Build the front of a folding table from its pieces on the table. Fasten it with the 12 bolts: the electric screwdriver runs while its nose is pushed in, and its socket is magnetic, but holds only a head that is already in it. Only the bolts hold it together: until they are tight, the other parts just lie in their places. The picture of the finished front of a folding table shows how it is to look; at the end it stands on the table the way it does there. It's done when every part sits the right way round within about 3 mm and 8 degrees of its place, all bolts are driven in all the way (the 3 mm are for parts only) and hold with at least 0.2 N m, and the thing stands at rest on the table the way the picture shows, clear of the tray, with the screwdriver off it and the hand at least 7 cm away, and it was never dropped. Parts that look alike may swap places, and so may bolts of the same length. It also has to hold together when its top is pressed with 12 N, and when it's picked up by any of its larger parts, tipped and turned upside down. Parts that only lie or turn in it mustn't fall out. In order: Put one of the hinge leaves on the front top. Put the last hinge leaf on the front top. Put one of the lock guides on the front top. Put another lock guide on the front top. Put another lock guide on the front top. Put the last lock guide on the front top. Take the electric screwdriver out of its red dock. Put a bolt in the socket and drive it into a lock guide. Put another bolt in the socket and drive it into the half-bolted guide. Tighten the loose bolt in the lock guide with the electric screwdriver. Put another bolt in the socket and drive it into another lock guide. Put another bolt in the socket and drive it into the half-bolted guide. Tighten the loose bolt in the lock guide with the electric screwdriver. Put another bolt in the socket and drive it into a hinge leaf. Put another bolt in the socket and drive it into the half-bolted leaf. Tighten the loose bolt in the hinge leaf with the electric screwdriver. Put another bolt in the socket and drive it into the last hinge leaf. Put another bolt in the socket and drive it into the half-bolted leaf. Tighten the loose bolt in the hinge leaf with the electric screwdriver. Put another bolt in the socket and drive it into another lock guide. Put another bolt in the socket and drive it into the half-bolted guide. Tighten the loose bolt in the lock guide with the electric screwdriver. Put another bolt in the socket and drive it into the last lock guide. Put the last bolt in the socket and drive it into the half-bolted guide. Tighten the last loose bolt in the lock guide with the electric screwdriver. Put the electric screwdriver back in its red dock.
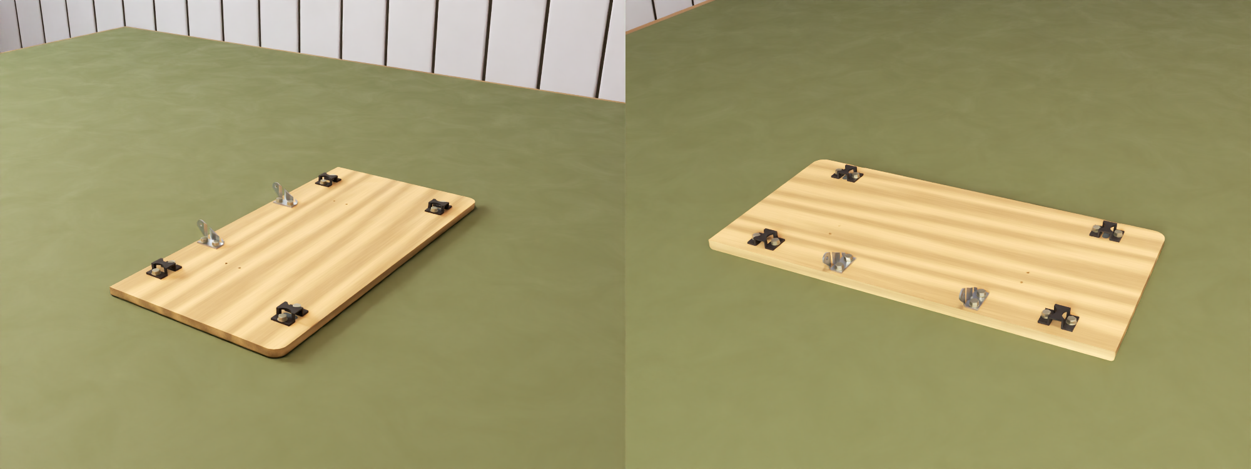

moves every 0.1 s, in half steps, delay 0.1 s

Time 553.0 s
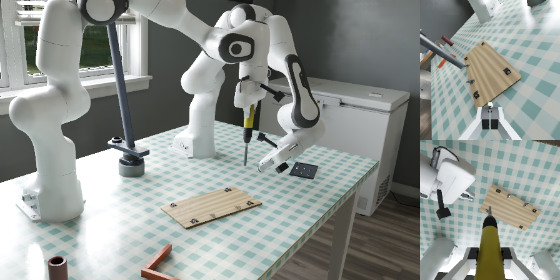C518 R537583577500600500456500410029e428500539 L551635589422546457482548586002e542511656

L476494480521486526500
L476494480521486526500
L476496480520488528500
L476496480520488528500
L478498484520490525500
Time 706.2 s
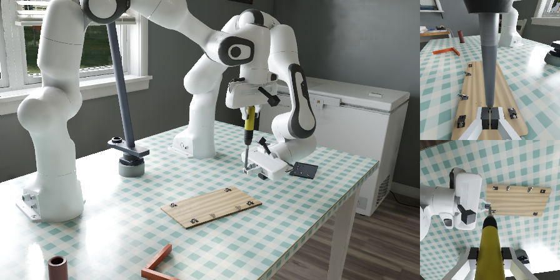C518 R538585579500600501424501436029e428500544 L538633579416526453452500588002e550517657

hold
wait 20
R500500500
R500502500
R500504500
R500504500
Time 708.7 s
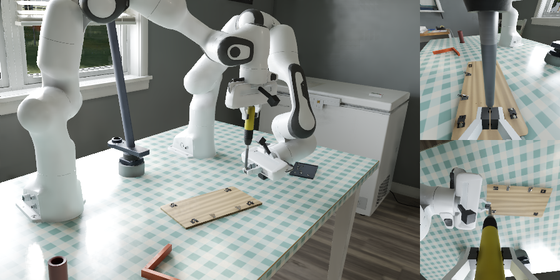C518 R538585579501600501424501436029e428500544 L538633579416526453452500588002e550517657

R500504500500506500500
R500502500500512500500
R500500500500514500500
R500500500500514500500
R500500500500514500500
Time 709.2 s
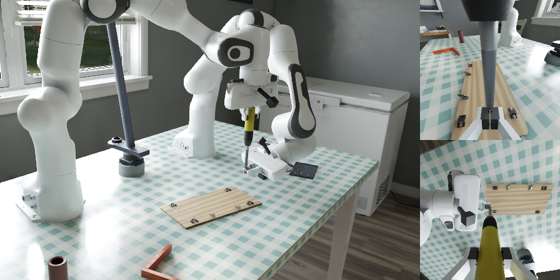C518 R538586579501600501419501441029e428500544 L538633579416526453452500588002e550517657

R500500500500512500500
R500500500500512500500
R500498500500514500500
R500498500500514500500
R500498500502514499500
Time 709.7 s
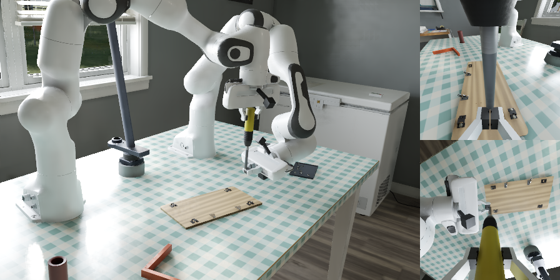C518 R538587579501600500413501452029e428500545 L538633579416526453452500588002e550517657

R500498500500514500500
R500498500500512500500
hold
R500498500503496500500
R500498500501490502500
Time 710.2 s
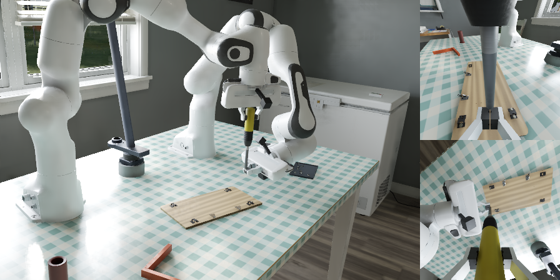C518 R538587579501600500408501461029e428500545 L538633579416526453452500588001e550517657

R500498500500492500500
R498498501500494500500
R500498500
hold
hold
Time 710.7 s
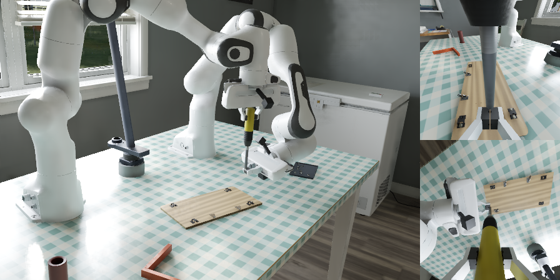C518 R538587579501600501410501456029e428500545 L538633579416526453452500588001e550517657

hold
hold
hold
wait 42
L500502500500498500514
L500502500500498500511
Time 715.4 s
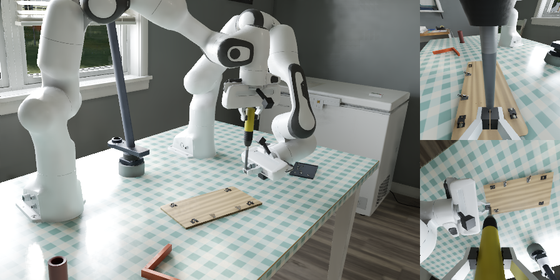C518 R538587579501600501410501456029e428500545 L538633579416526453452500588001e550517657

R500496500 L500500500500500500500
hold
R499496498
R496496498
R492496496
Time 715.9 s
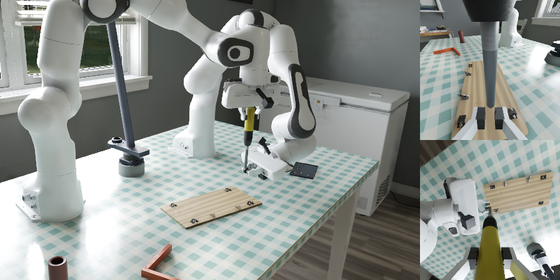C518 R538586578500600501410501456029e428500545 L538633579416526453451500587012e550517657

R488496494500494500500
R486496491500486500500 L501502502
R487494489500478500500 L504502502
R491498487500472500500 L509502506
R494502485500466500500 L515502507502498499500
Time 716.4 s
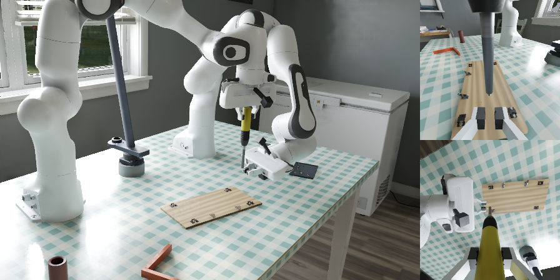C518 R535586577500600501415501447029e425499544 L538633580416526453451500587012e551517657

R500506483500464500500 L515508511505494494500
R503510483500464500500 L515514514509488489500
R504512485499464498500 L504522516512482486496
R502512486499464498500 L492530516514480485500
R503510488500464500500 L481532514514478482500
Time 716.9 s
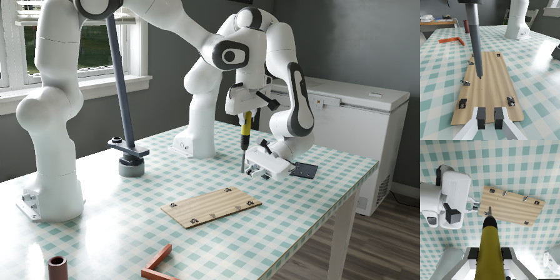C518 R535588572501600501440501420029e424498543 L541637583423536447443498582006e548515658

R507510485500464500500 L475532513516478481500
R508510487500464500500 L474530511516478481500
R508514487500464500500 L473530510514478482500
R509514489499462498500 L479530508513478483500
R511514487499464498500 L483528507512480486500
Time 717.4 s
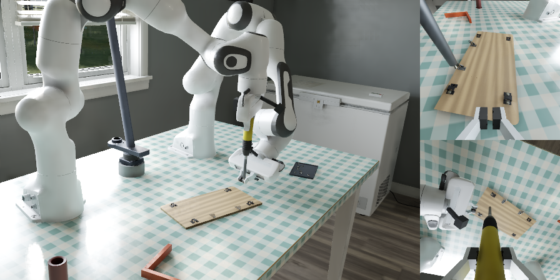C518 R537592569500600501471501404029e427499542 L535646586442554439427498568006e542510657

R509514489500464500500 L489526505511484487500
R506514488500464500500 L492522503509488491500
R505514489500464500500 L496516501505492494500
R505512489499464498500 L501512502
R506514488500462500500 L500508500
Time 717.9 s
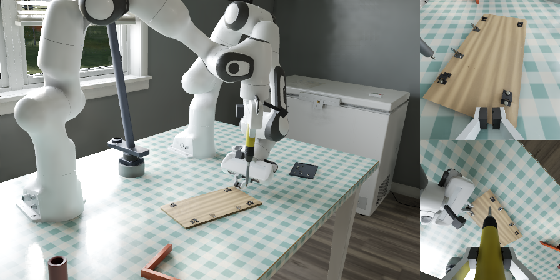C518 R539596566501600501505501400029e429501541 L533651587455563437419501559006e540511654

R507516490500462500500
R507518490500464500500
R506516491499464498500
R504514492500466500500
R502514496500470500500
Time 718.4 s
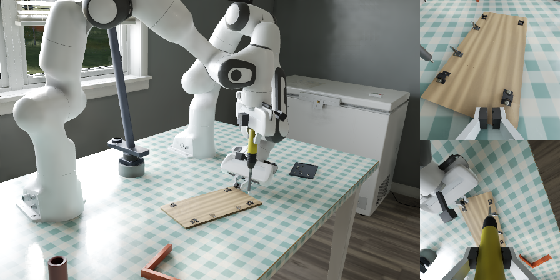C518 R540600563501600501539500408029e432502539 L533652587455563437419500559006e541511653

R503512498500476500500
R502508499500482500500
R502508499500488500500
R500508500500494500500
hold
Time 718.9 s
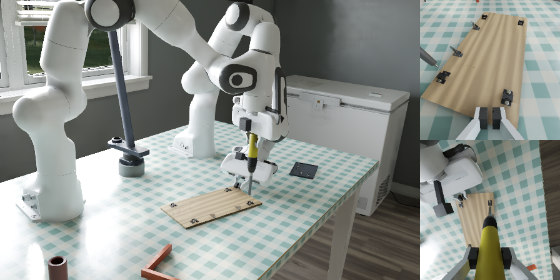C518 R541603562501600501555500416029e434503538 L533652587455563437419500559006e541511653

hold
R500498500
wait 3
R500498500500498500500
hold
hold
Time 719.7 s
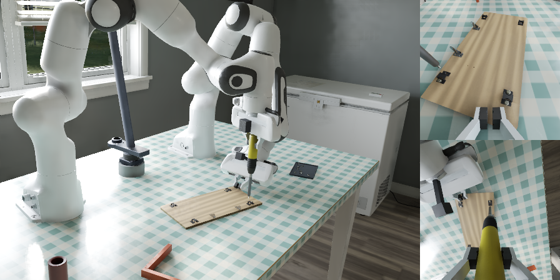C518 R541604562501600501556500417029e435504538 L533652587455563437419500559006e541511653

hold
hold
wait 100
R500506500
R500518500
R500530500
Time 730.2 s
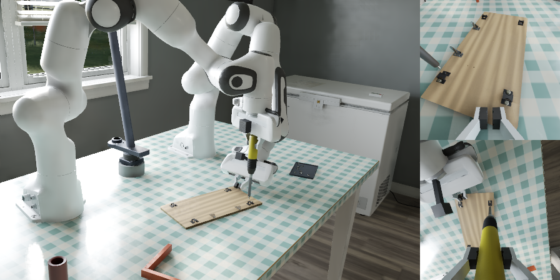C518 R541605562501600501556500417029e435504538 L533652587455563437419500559006e541511653

R502522499
hold
hold
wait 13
R500502500
R500506500
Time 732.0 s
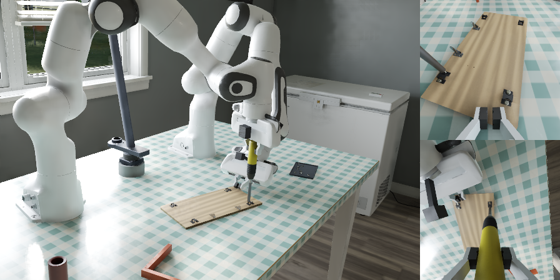C518 R541609562501600501556500417029e437505537 L533652587455563437419500559006e541511653

R500508500
hold
hold
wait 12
R500500500
R500502500
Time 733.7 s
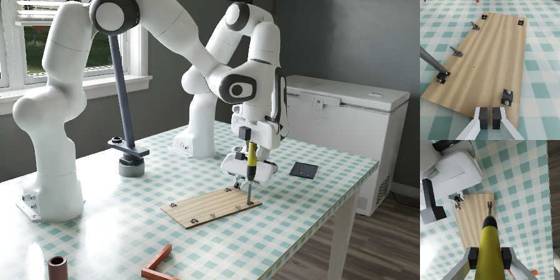C518 R541610562501600501556500417029e437505537 L533652587455563437419500559006e541511653

R500504500
hold
hold
hold
hold
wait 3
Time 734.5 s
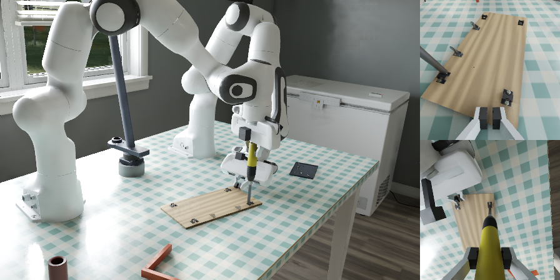C518 R541611562500600501556500417029e438506537 L533652587455563437419500559006e541511653

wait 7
L500502500
L500504500
L500506500
L500506500
L500506500
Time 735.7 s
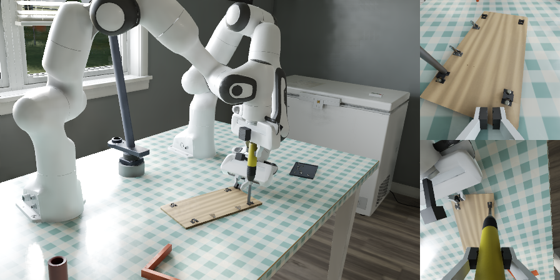C518 R541611562500600501556500417029e438506537 L533653587455563437419501559006e541512653

L500506500
L500506500
hold
hold
L498504501
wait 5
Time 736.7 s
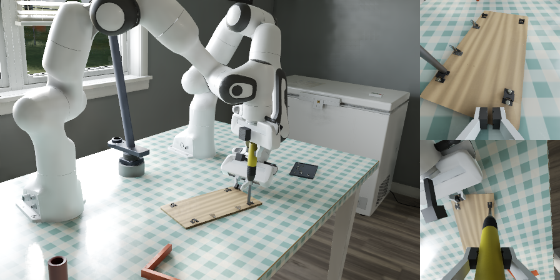C518 R541611562500600501556500417029e438506537 L533653587455563437419501559006e542512653

hold
R500506500 L500506500
R500510500
R500512500 L498508501
R498512501
R498512501 L498510501
hold
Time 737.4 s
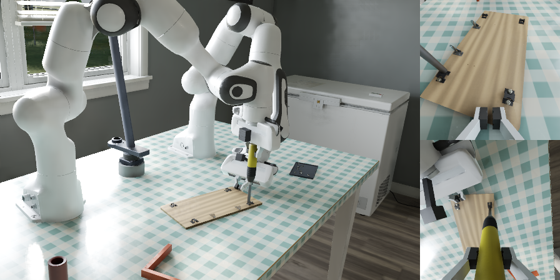C518 R541611562500600501556500417029e438506537 L533653587455563437419501559006e542512653

R500512500
L498508501
hold
R497512500
L497510500
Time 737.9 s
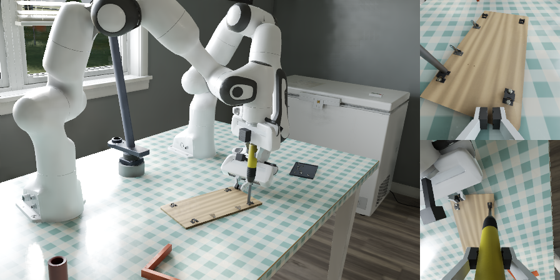C518 R541612562500600501556500417029e438506537 L534653587455563437419501559006e542512653

hold
R500512500
hold
L497508502
R497512500
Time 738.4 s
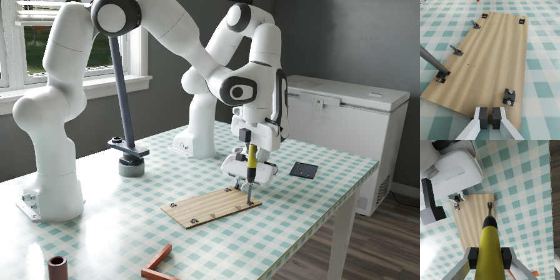C518 R541612562500600501556500417029e438506537 L534653587455563437419501559006e542512653

L498510501
hold
R500512500
hold
hold
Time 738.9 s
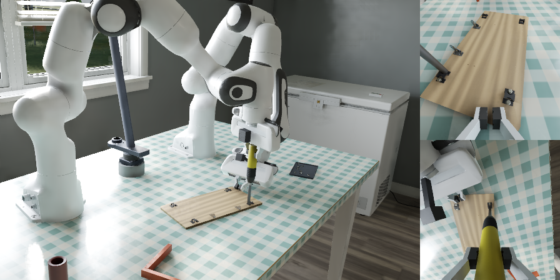C518 R541612562500600501556500417029e438506537 L533653587455563437419501559006e542512653

R497512500
L498508501
hold
R500512500
L497510500
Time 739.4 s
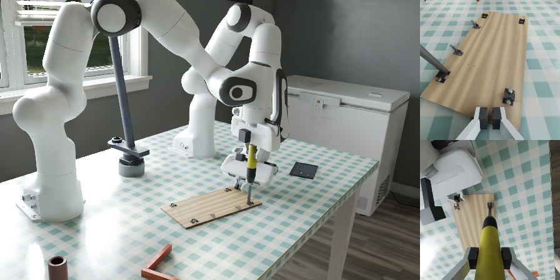C518 R541612562500600501556500417029e438506537 L534653587455563437419501559006e542512653

hold
R497512500
hold
hold
hold
